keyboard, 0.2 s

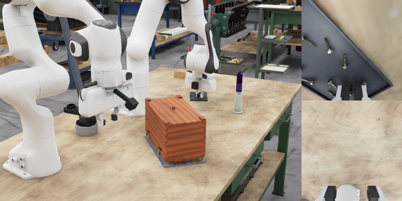R -129 457 1205, 0 100 0, -62 0 -78, 42. L 265 734 2297, 0 100 0, 67 0 -74, 6. Camera 757, 0 32 95, 100 1 0

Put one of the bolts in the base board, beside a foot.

L> d1 f4 z2
